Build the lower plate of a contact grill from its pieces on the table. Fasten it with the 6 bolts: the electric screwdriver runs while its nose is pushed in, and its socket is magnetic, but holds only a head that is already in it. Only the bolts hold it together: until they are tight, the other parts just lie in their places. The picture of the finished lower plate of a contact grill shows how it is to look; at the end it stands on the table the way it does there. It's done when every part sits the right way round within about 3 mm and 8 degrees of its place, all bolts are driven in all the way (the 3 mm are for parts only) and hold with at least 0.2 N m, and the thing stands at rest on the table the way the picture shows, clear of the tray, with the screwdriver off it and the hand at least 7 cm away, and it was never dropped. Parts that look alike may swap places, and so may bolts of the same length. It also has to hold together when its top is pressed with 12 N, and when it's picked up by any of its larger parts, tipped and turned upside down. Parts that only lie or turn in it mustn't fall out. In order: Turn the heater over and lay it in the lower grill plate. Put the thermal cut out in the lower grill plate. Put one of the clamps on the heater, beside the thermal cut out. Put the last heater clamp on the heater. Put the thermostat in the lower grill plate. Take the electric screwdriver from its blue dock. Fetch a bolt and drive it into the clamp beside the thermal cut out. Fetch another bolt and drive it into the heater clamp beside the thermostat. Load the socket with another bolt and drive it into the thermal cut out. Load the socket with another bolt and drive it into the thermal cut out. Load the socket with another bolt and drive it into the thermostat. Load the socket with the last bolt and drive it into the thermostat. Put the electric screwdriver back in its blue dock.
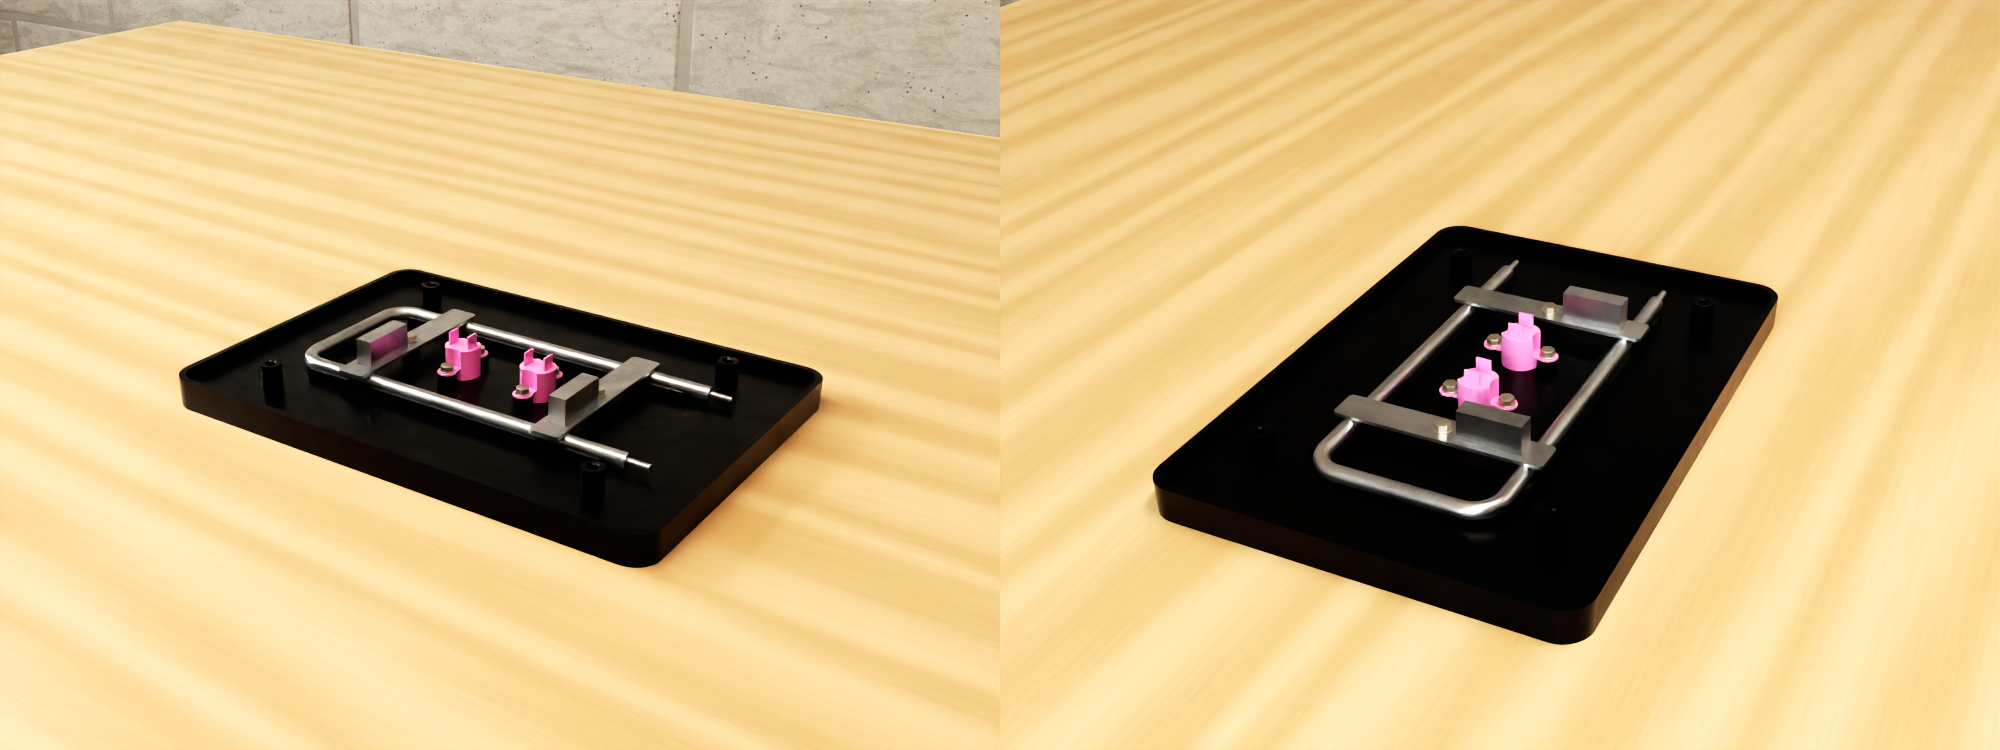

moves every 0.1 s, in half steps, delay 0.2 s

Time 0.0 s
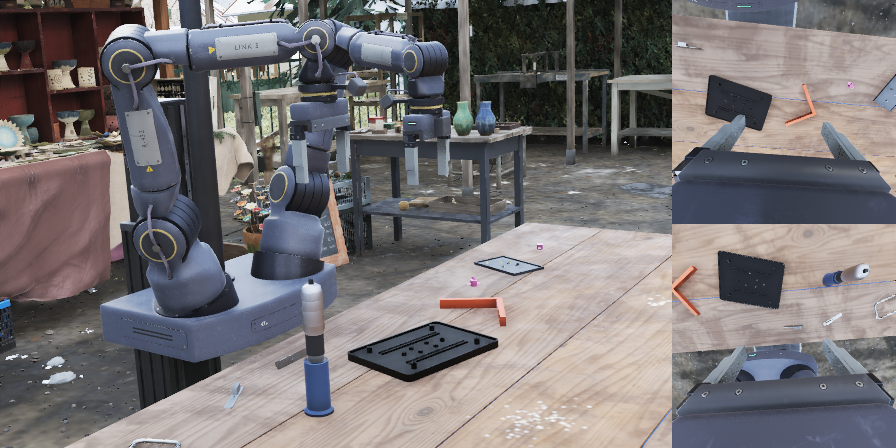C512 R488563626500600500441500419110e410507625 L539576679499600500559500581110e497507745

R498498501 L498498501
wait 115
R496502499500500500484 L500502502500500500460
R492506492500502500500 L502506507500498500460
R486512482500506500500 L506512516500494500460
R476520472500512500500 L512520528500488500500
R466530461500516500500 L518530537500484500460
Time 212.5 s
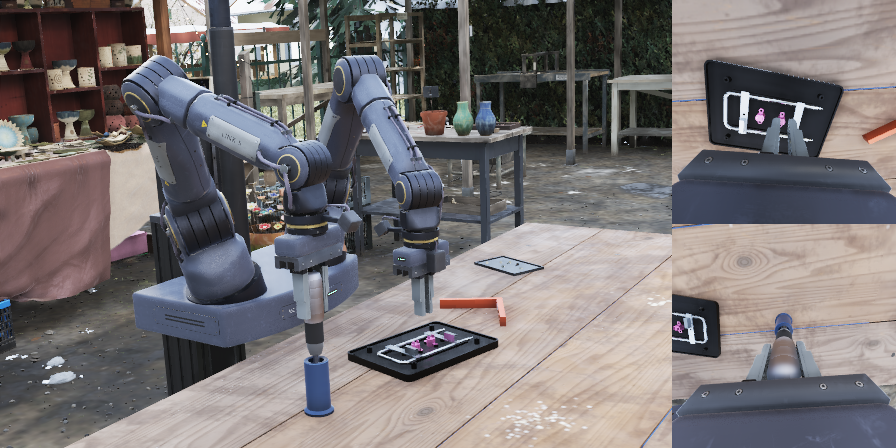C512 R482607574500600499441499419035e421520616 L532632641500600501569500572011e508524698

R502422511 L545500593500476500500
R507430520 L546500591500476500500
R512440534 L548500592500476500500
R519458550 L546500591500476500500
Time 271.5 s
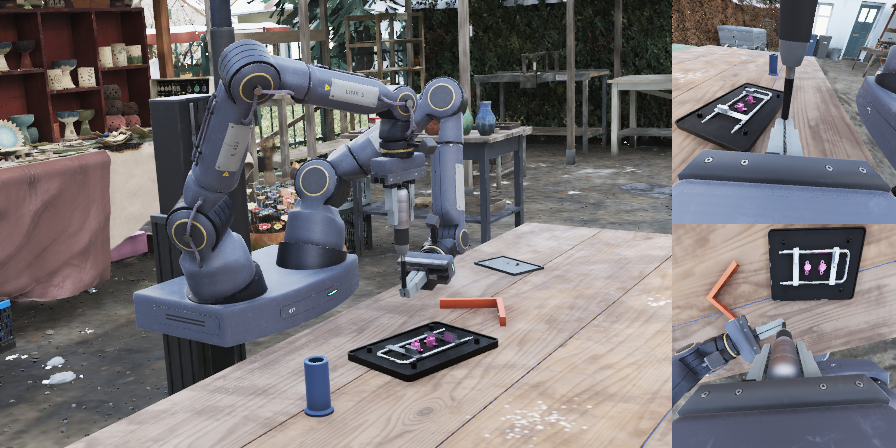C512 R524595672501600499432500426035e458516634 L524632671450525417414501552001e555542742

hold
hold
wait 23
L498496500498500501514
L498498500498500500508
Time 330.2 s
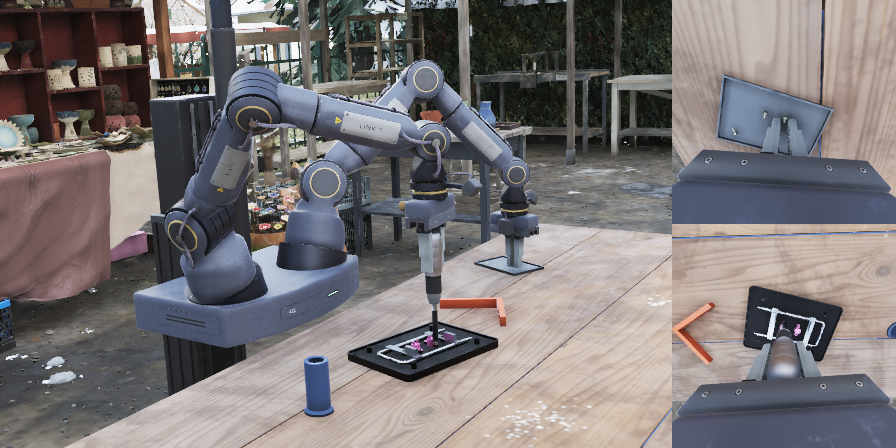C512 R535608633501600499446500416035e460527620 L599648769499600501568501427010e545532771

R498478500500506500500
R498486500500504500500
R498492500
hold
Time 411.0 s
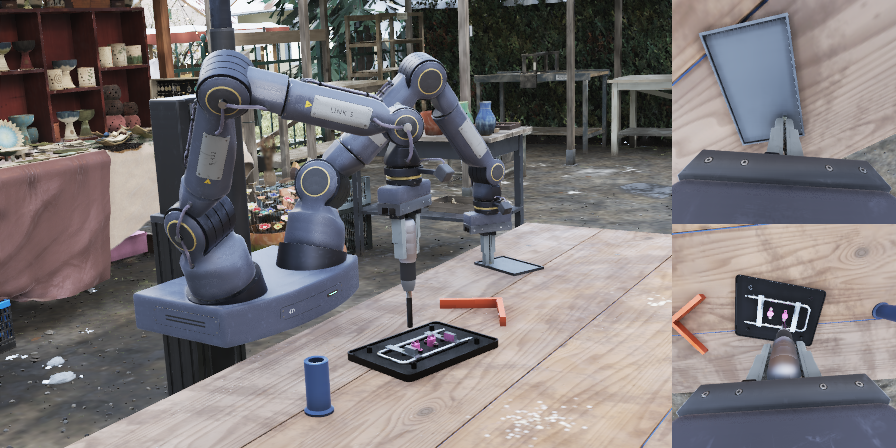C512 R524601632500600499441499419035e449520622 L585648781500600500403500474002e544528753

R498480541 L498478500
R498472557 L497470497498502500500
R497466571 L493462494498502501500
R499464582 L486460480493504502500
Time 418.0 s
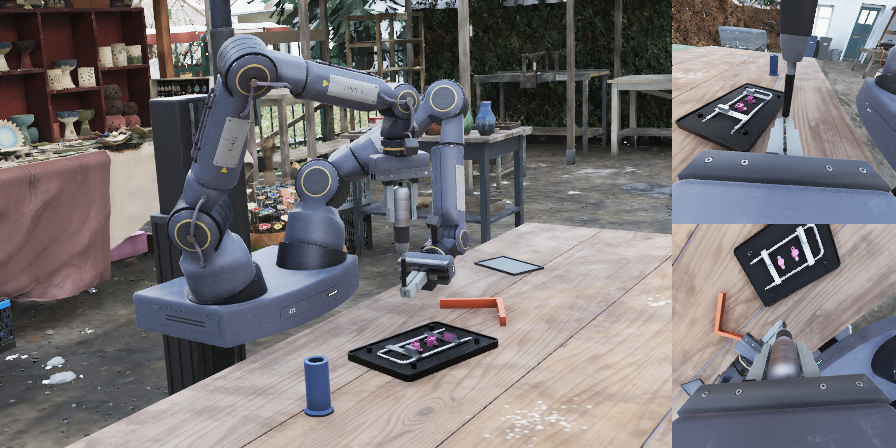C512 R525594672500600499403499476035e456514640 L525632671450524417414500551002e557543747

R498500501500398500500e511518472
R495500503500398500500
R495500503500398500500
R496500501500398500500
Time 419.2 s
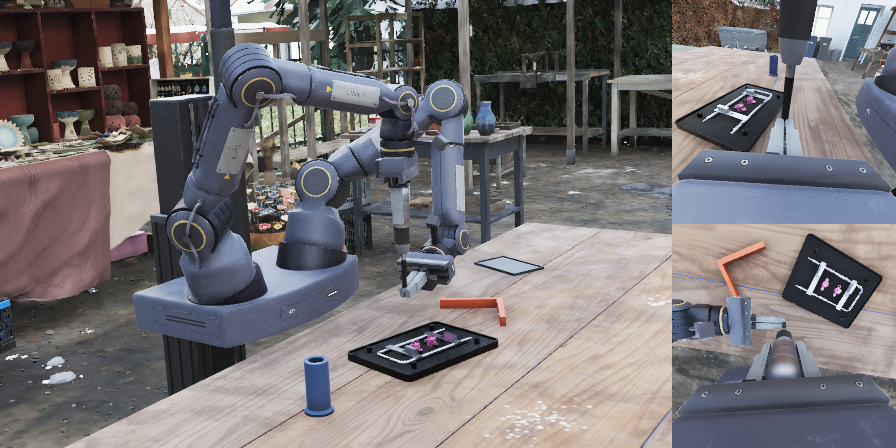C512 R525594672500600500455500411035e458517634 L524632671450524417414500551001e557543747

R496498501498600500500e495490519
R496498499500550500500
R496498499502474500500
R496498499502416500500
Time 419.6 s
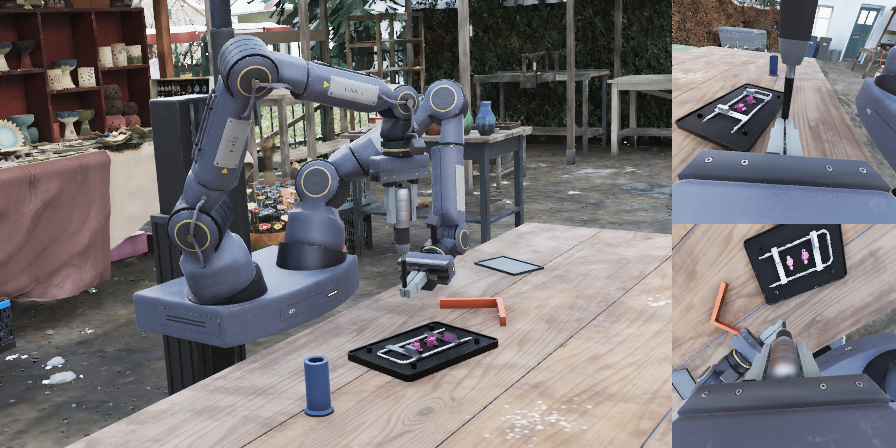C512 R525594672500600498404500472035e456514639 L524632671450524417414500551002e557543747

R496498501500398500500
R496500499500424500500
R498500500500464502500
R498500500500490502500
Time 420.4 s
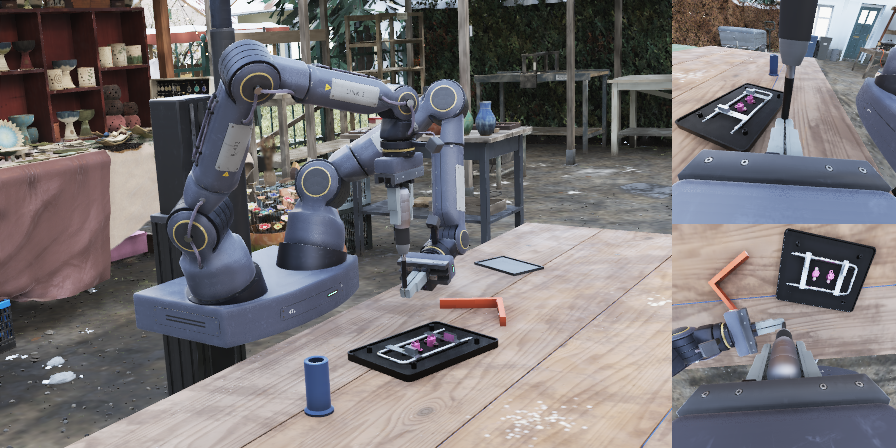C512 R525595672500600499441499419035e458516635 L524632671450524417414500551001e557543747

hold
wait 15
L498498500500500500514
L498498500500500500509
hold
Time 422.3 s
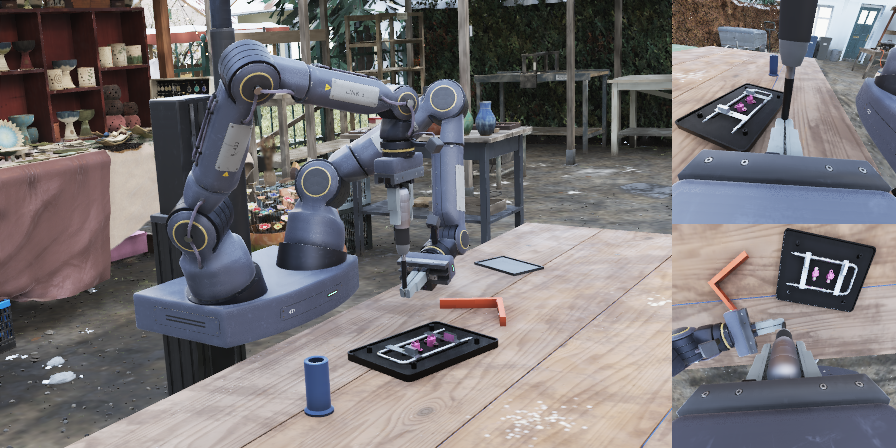C512 R525595672500600499441499420035e458516635 L524632671450524417414500551001e557543747

hold
L499498504
R498492501 L501498506
R497488497 L504496509500500498500
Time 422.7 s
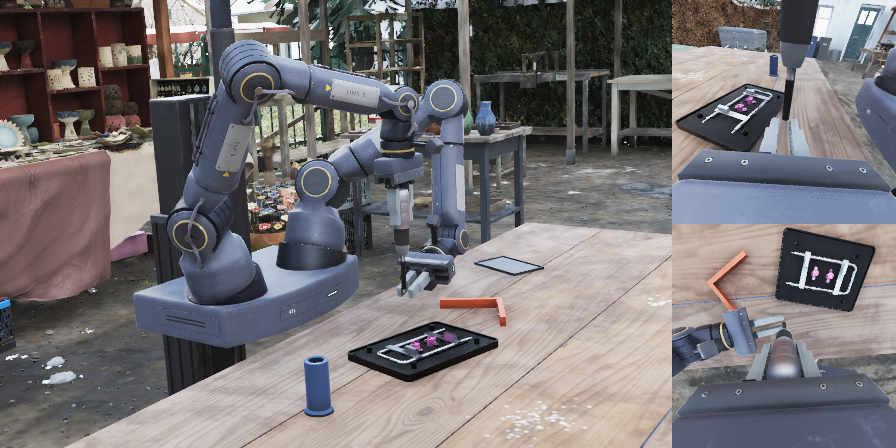C512 R525595672500600499441499420035e458516635 L525632671450524417414500551010e557543747

R498486491 L509494514
R499488479 L515490522505500497500
R501492463 L524488526512500495500
R502498443 L532484530517500490500
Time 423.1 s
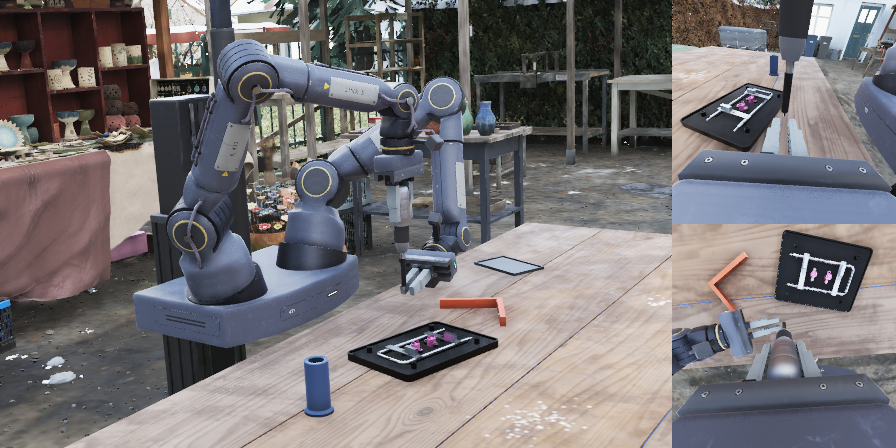C512 R525593670500600499441499419035e457516635 L527631675451526417414501551010e555541749

R502506424e485508470 L540480532524500485500
R503512410 L547476534531502481500
R505516402 L554474534539502476500
R506520401 L558472533543500475500
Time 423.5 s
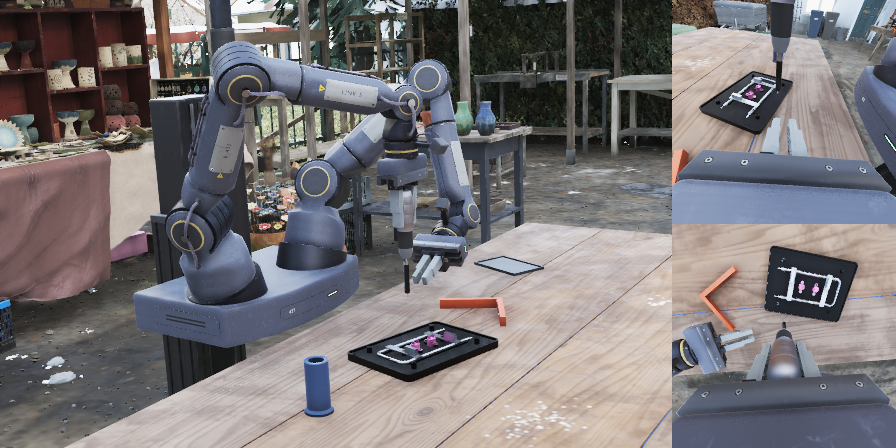C512 R526594655500600499441499420035e453517629 L536627681454545423414501552010e545528751

R506522409 L560472533543500475500
R506524417 L560470533543500473500
R503524435 L556472532541500475500
R502524451 L550474531536500480500
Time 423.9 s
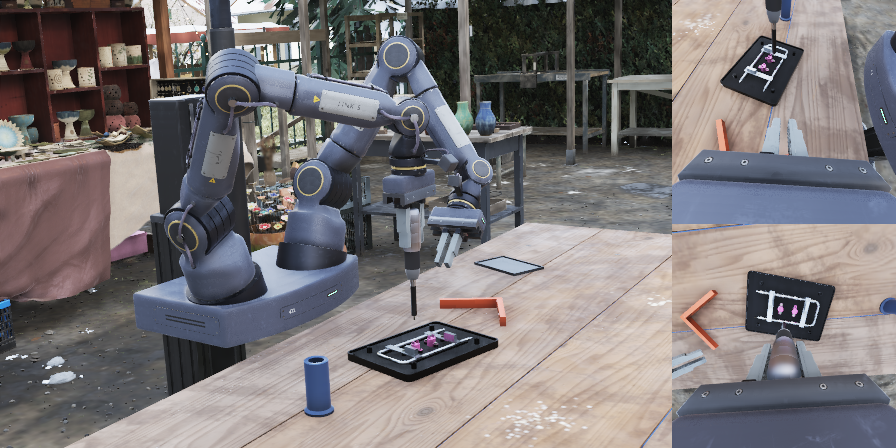C512 R527599637500600499441499420035e452520625 L547622688463571440415500552010e533518751

R501522471 L541478524529500484500
R500518484 L531484518522500487500
R499510496 L518490512514500491500
R498504501 L510492509508500494500
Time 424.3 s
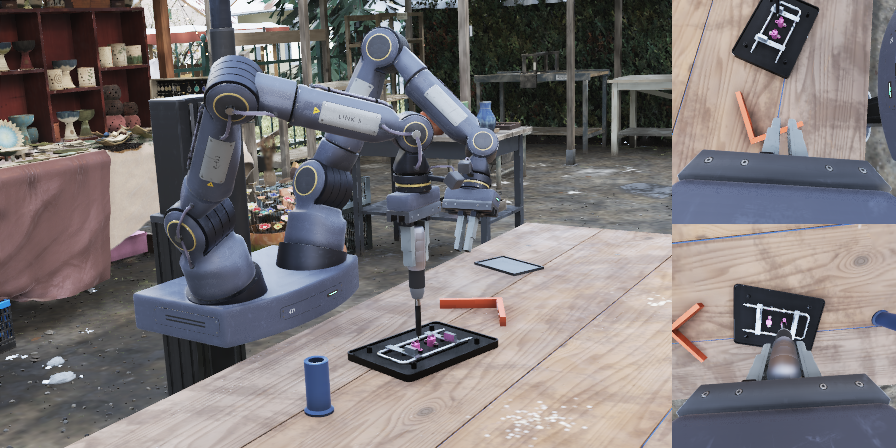C512 R527605627500600499441499420035e452522621 L558616693475588459415500552010e524512750

R498502501 L503496503
hold
hold
hold
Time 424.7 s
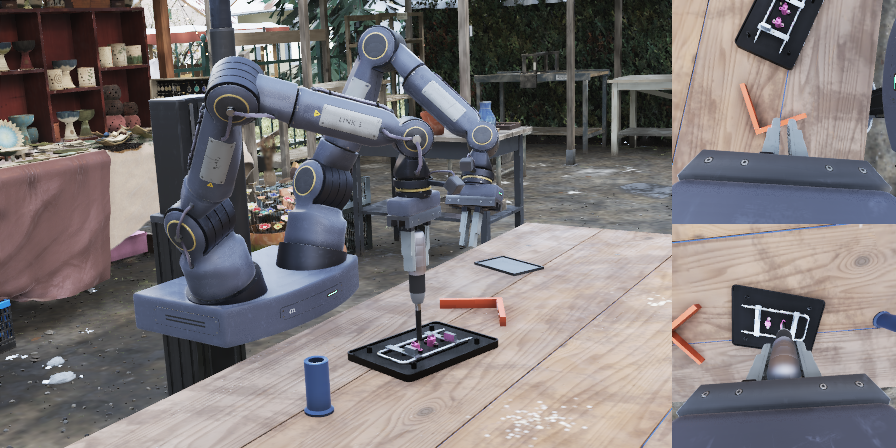C512 R527606627500600499441499420035e453523620 L560616695478590463415501552010e522511749

hold
hold
hold
hold
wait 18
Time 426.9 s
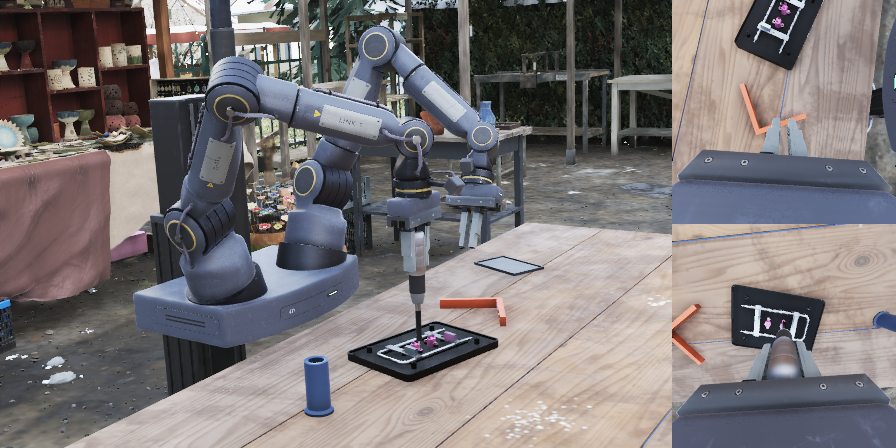C512 R527606627500600499441499420035e453523620 L560616695478590463415501552010e522511749

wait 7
R500498502
hold
R500500500
R498502500
R498504500
R498504501
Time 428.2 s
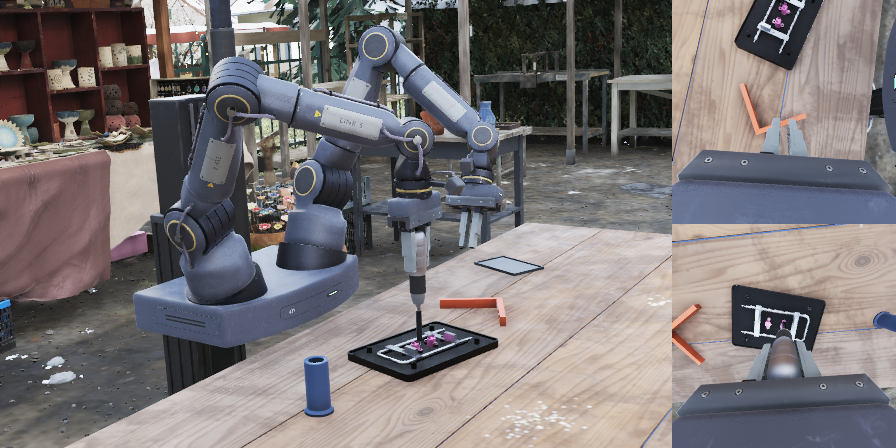C512 R528607627500600499441499420035e453523620 L560616695478590463415501552010e522511749

R500502502
R500502502
R500502500
R498502500
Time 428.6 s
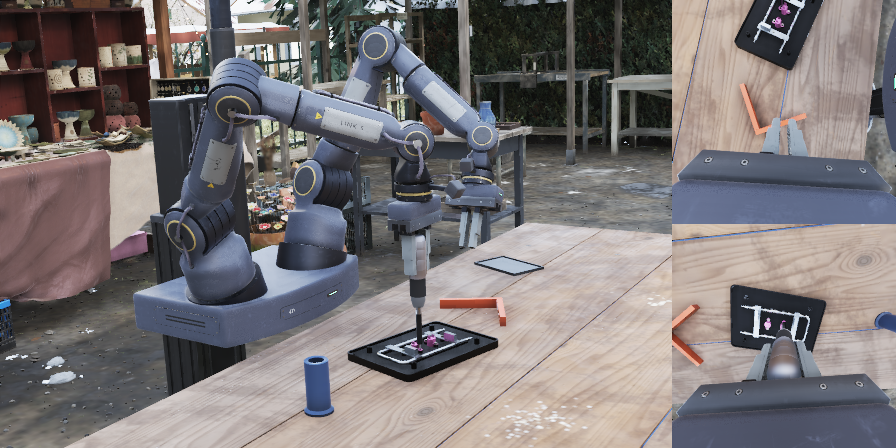C512 R528608627500600499441499420035e454524620 L560616695478590463415501552010e522511749

R498502501
R498502501
R498502500
R498502500e502508492
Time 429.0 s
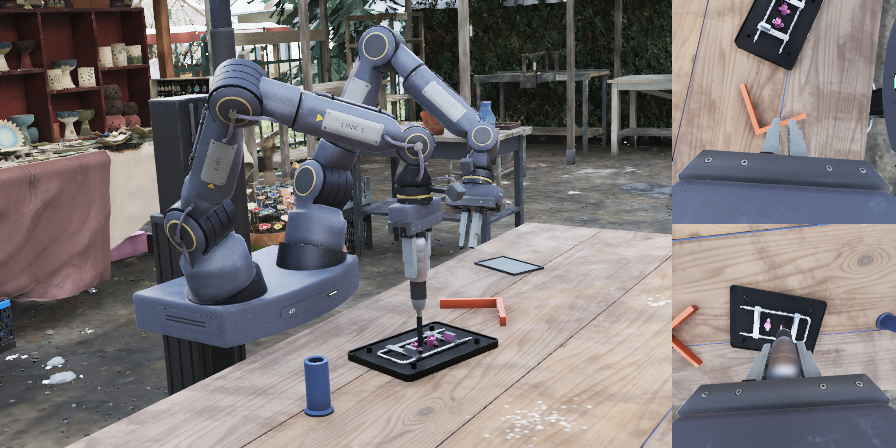C512 R528609627500600499441499420035e454524620 L560616695478590463415501552010e522511749

R498502501
R498496500
hold
hold
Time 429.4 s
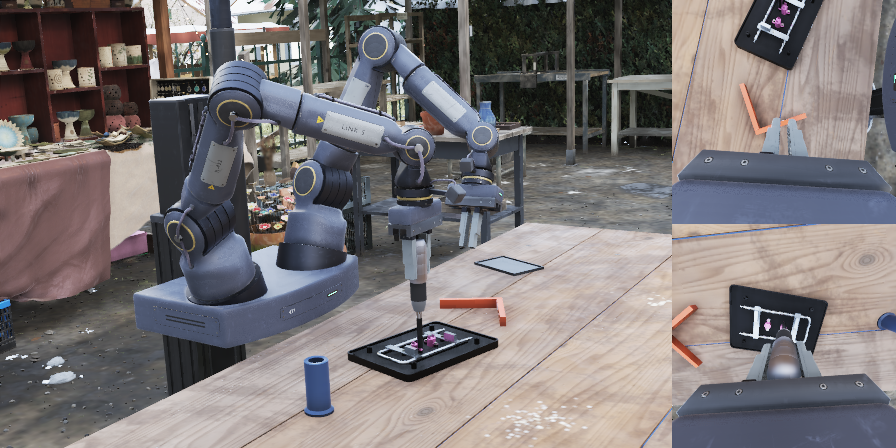C512 R528610627500600499441499420035e454525619 L560616695478590463415501552010e522512749

hold
R498498501
hold
hold
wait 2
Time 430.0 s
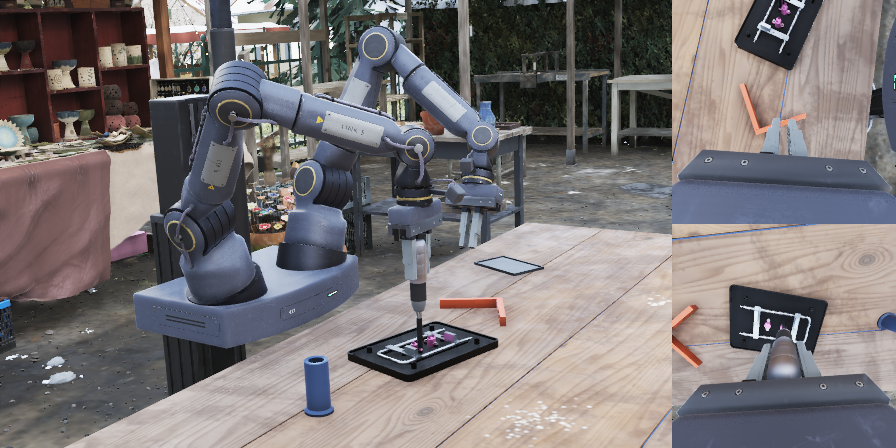C512 R528610627500600499441499420035e454525619 L560616695478590463415501552010e522512749

R498500500
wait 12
R498502501
R498506501
R500508500
R500508500
hold
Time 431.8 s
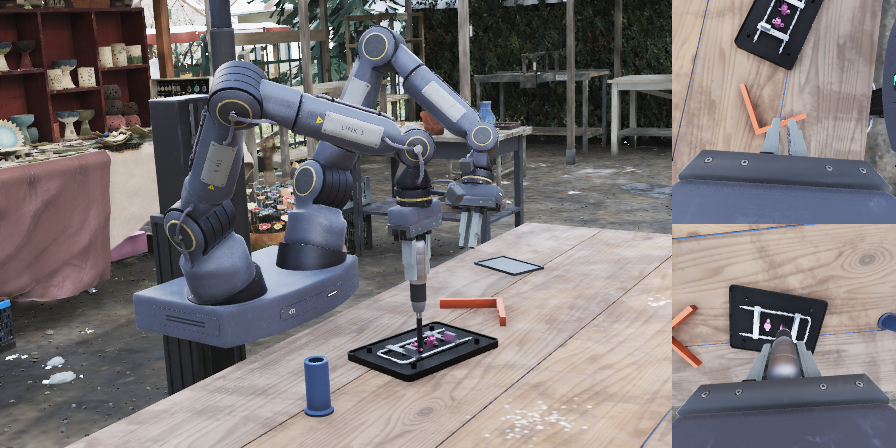C512 R528610627500600499441499420035e454525619 L560616695478590463415501552010e522512749

hold
hold
R498506500
hold
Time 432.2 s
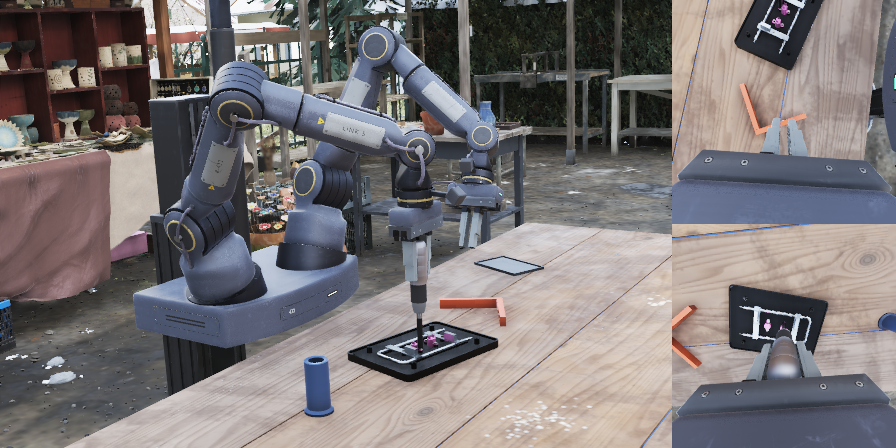C512 R528611627500600499441499420035e455525619 L560616695478590463415501552010e522512749

hold
hold
hold
hold
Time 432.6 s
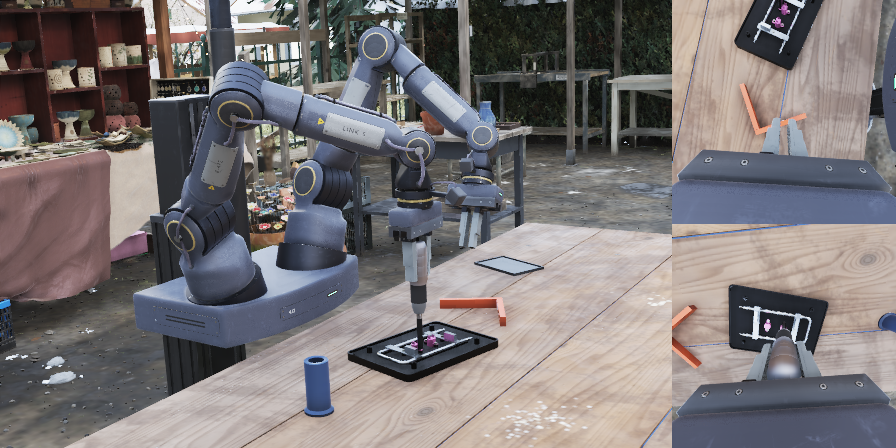C512 R528611627500600499441499420035e454525619 L560616695478590463415501552010e522512749

R498506501
hold
hold
hold
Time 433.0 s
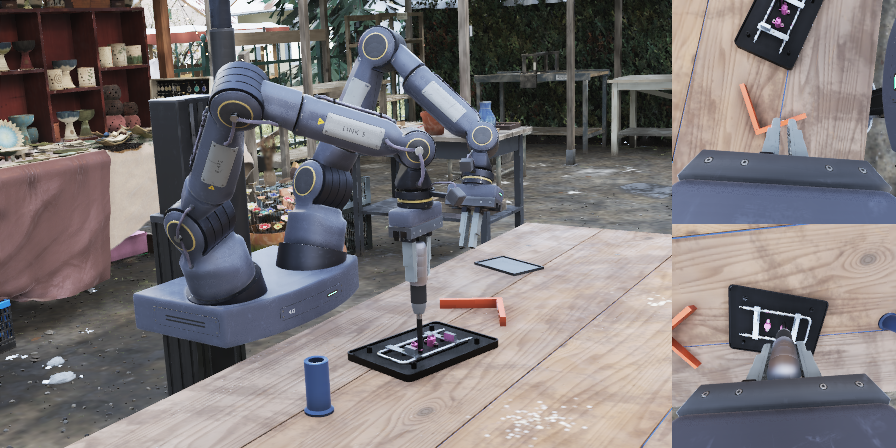C512 R528611627500600499441499420035e455525619 L560616695478590463415501552010e522512749

hold
R498506500
hold
hold
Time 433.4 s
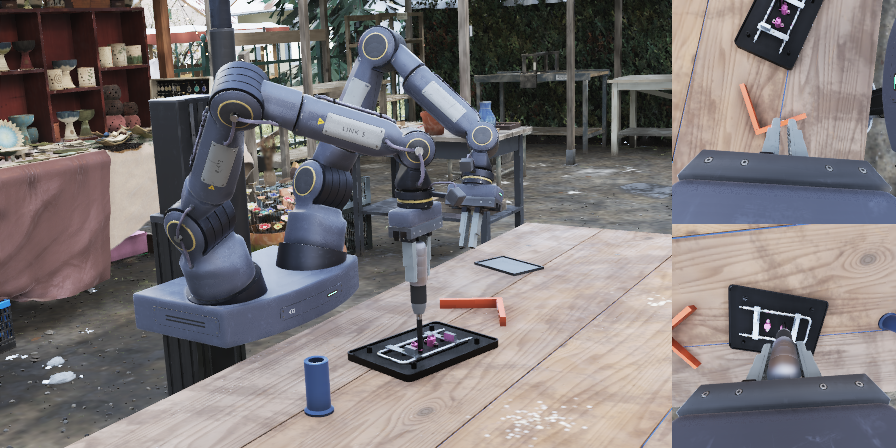C512 R528611627500600499441499420035e455525619 L560616695478590463415501552010e522512749

hold
hold
hold
hold
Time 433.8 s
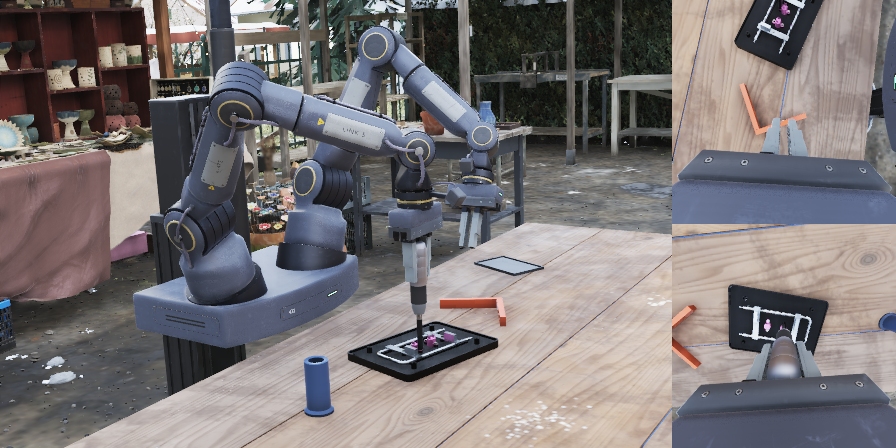C512 R528611627500600499441499420035e455525619 L560616695478590463415501552010e522512749

hold
hold
hold
R498506501
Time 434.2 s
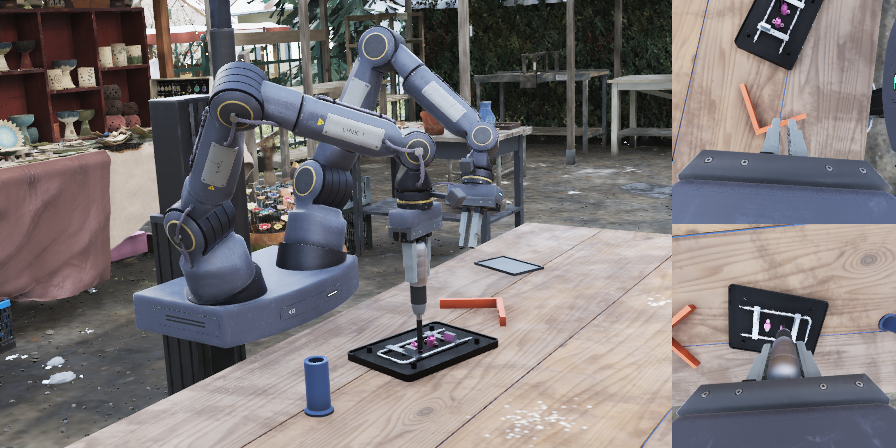C512 R528611627500600499441499419035e454525619 L560616695478590463415501552010e522512749

hold
hold
hold
R498506500
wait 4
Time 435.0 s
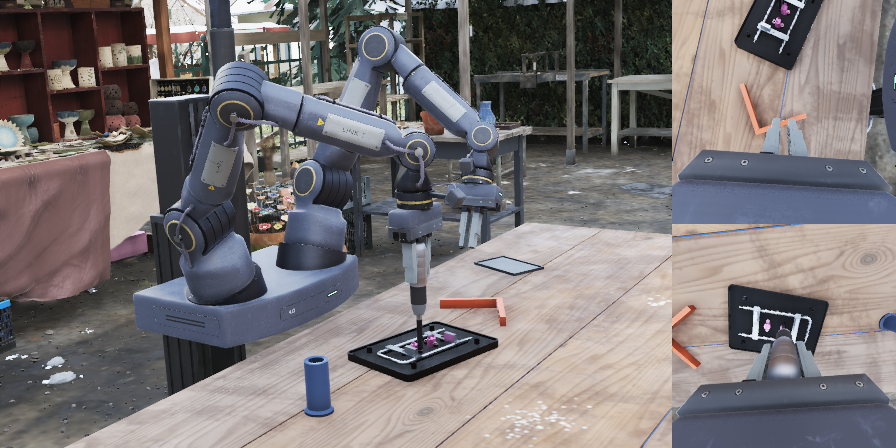C512 R528612627500600499441499420035e455525619 L560616695478590463415501552010e522512749

hold
hold
hold
hold
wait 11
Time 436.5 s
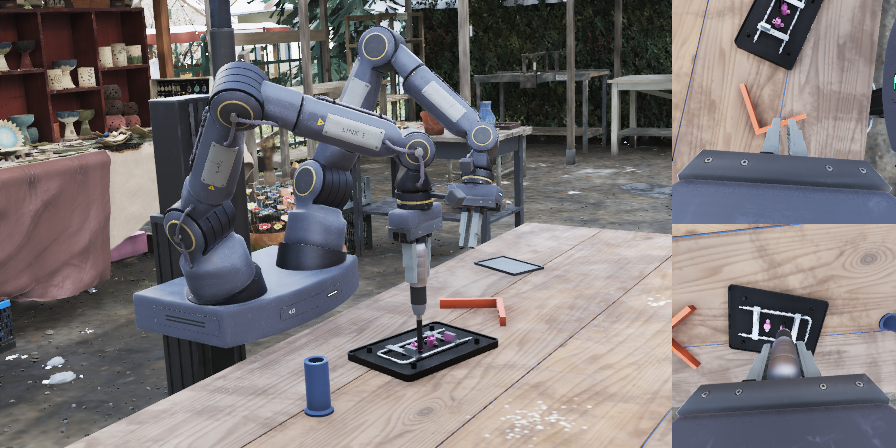C512 R528612627500600499441499420035e455525619 L560616695478590463415501552010e522512749

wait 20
R498504500498498500500
R498500501
R498498500500496500500
R498498500500494500500
R498494501500492498500
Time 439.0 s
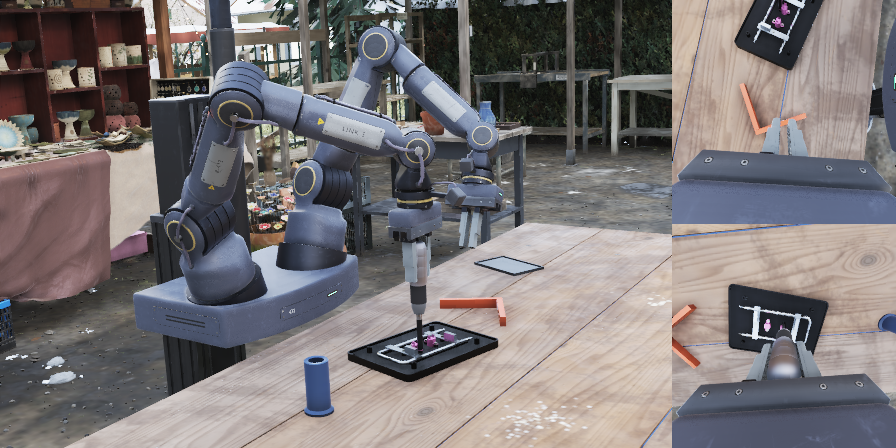C512 R528611627500600499441499419035e454525619 L560616695478590463415501552010e522512749

R498486501
R498478501498496500500
R496466499
R491458494500502500500
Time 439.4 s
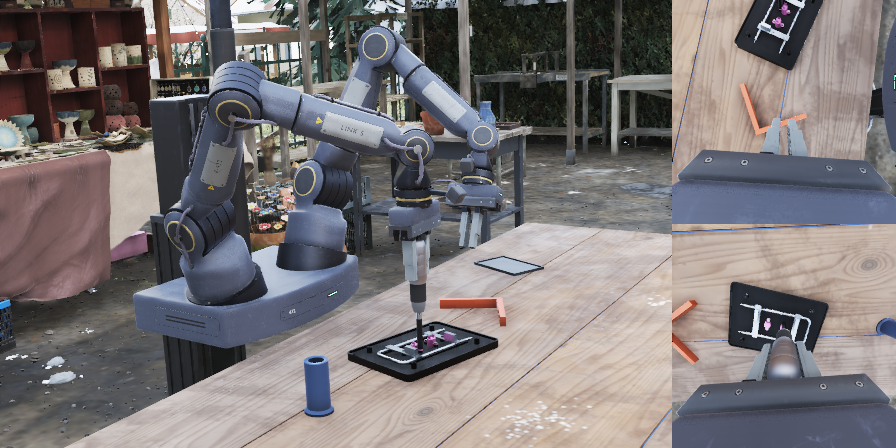C512 R528610627500600499445499417035e454525619 L560616695478590463415501552010e522512749

R484448482500506498500
R476442474500508498500
R464440462500508500500
R456440452
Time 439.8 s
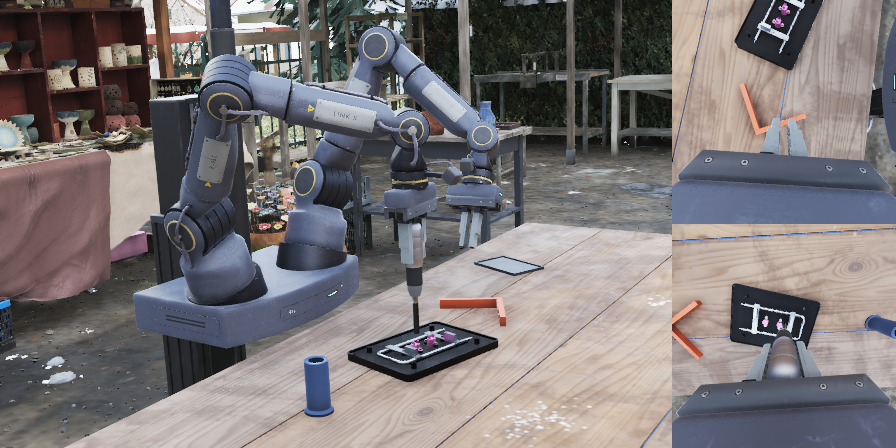C512 R525601624501600498443499418035e450522620 L560616695478590463415501552010e522512749

R452448445
R449454440
R446464435
R442476434
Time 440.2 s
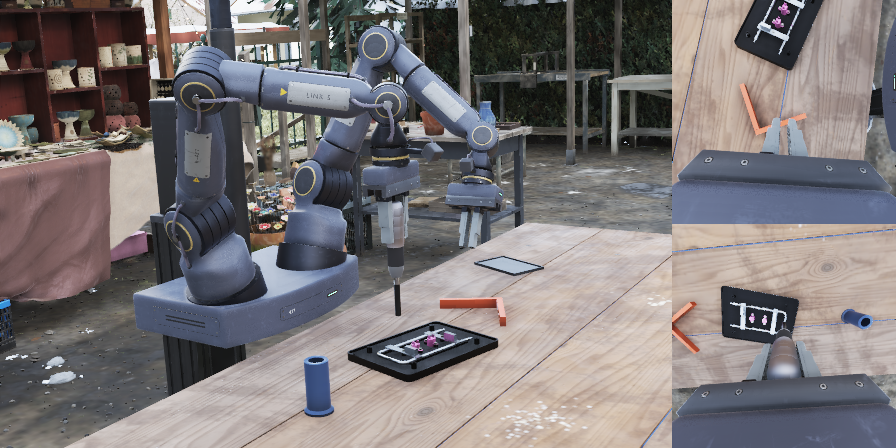C512 R515588612501600499441499419035e437517622 L560616695478590463415501552010e522512749

R438488432
R438494432
R435496427
R437498427
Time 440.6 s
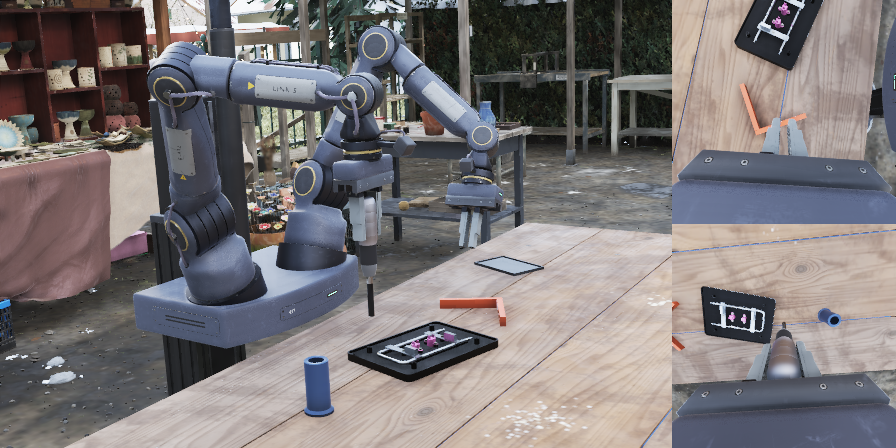C512 R502585597500600499441499419035e428515624 L560616695478590463415501552010e522512749

R439498430
R442496434
R450494443
R460496453
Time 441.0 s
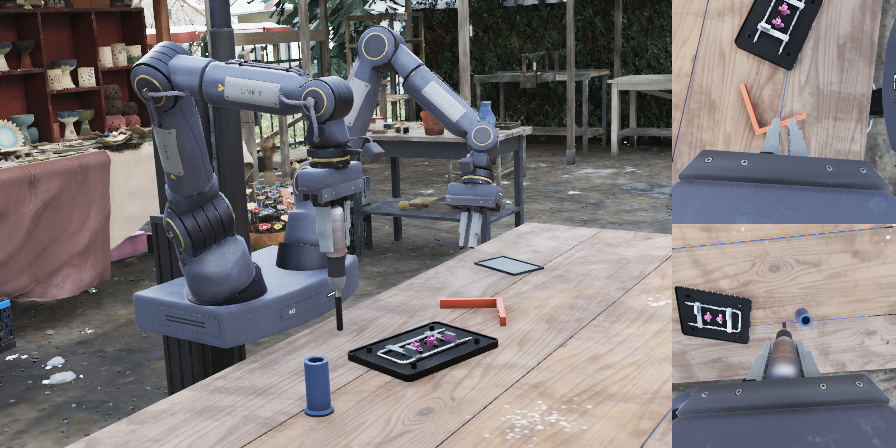C512 R489585582500600499441499419035e422515624 L560616695478590463415501552010e522512749

R471496468
R480498481
R490496491
hold
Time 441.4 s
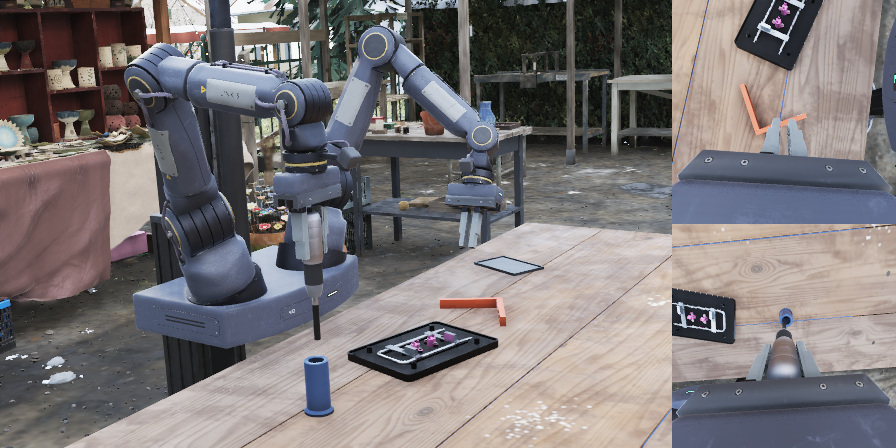C512 R483585575500600499441499419035e421516623 L560616695478590463415501552010e522512749

hold
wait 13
R498498501
R498500501
R500506502
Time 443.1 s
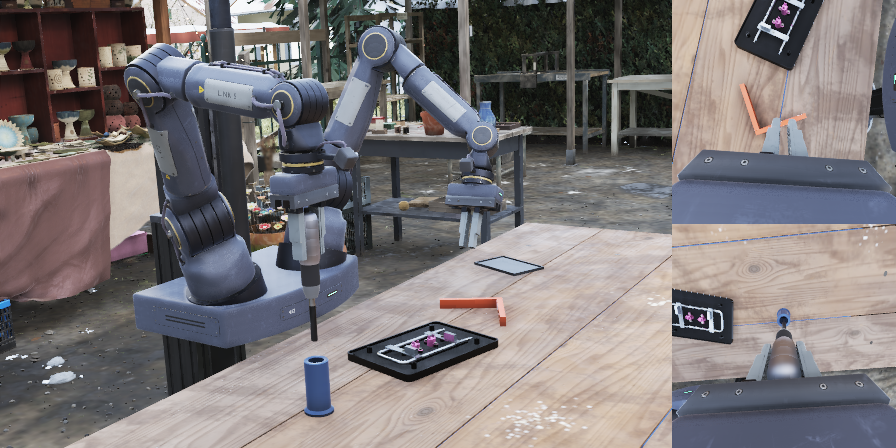C512 R482585574500600499441499419035e421516623 L560616695478590463415501552010e522512749

R500514502
R498524501e499508487
R498532501
R498542501
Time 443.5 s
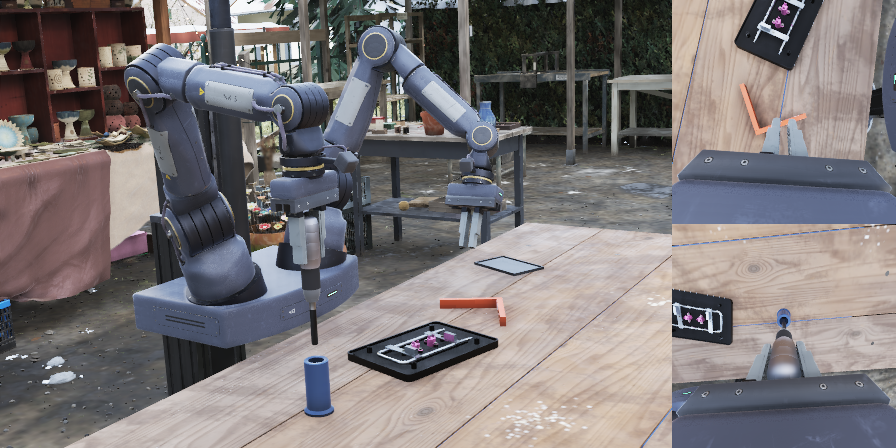C512 R482587574500600499441499419035e421516623 L560616695478590463415501552010e522512749

R499550504
R499552504
R497552503
R498548501
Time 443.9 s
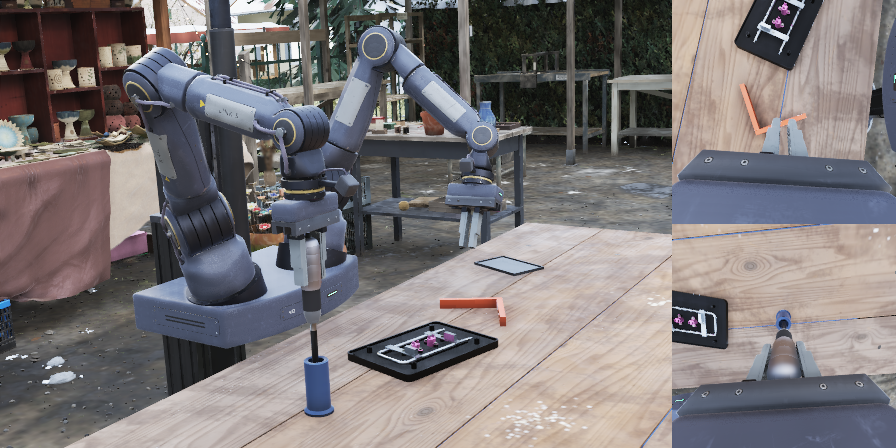C512 R482596574500600499441499419035e421518620 L560616695478590463415501552010e522512749

R498540501
R498532501
R500520502
R500512502
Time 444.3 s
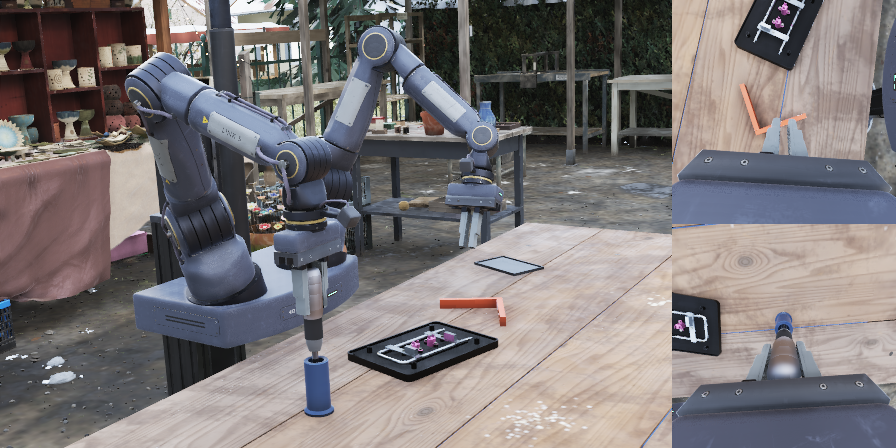C512 R482608574500600499441499419035e422520617 L560616695478590463415501552010e522512749

hold
hold
hold
R500496502
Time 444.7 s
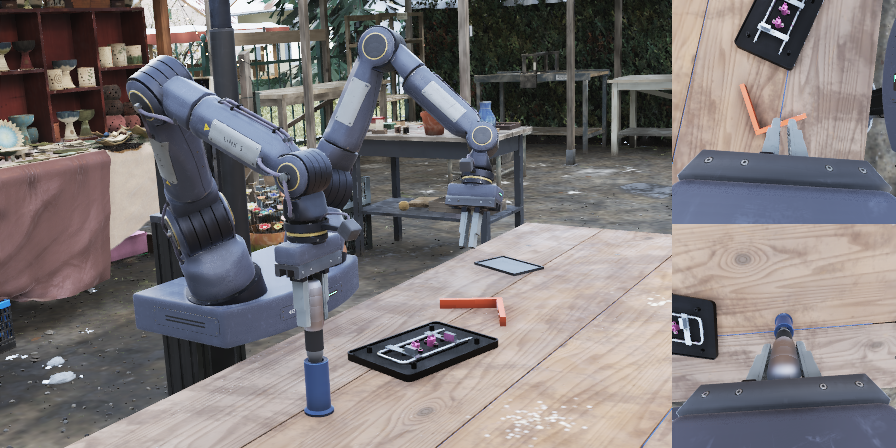C512 R482611574500600499441499419035e423521616 L560616695478590463415501552010e522512749

hold
R500498502
R500500502
R498502501
R498504501
R500504502
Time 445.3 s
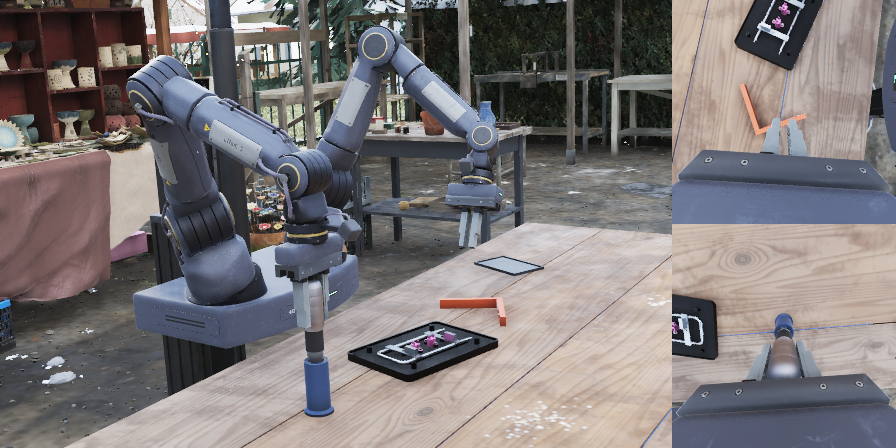C512 R482612574500600499441499419035e423521616 L560616695478590463415501552010e522512749

R500504502
R500504502
R498506501
R498508501
